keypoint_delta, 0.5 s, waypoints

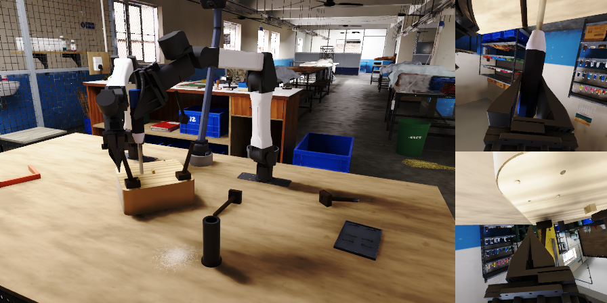R -333 353 921, 29 66 -69, 92 0 39, 0. L -238 161 820, -77 44 -46, 50 -4 -87, 34. Camera 1220, 0 30 95, 100 -2 0

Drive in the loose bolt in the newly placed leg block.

R500506498 L485509521479499527498499514
